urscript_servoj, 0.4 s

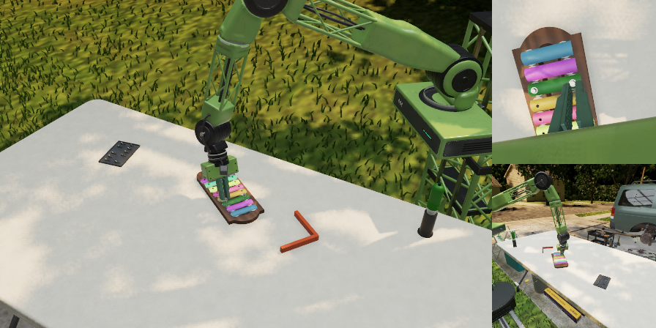R joints 1 62 105 -133 -28 24, 816 73 29, -10 34 -93, 94 34 2, 8. Torso joints 791. Base. Camera 979 1360 1123, -14 -80 -59, -99 17 1
servoj([0.0120, 1.0832, 1.8328, -2.3179, -0.4807, 0.4238])
rq_move(235)
set_torso([0.791])
set_base([0.000, 0.000, 0.0000])

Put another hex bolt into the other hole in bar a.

servoj([0.0130, 1.0906, 1.8298, -2.3124, -0.4780, 0.4166])
rq_move(255)
